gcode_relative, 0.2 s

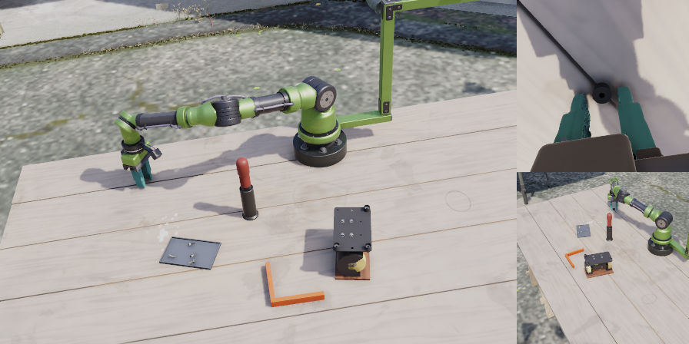R 29 -564 19, 0 0 -100, -88 48 0, 30. Camera 1516 -245 1210, -77 2 -64, 11 99 -11

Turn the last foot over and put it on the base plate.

G91 G1 X0.2 Y-0.5 Z-3.5
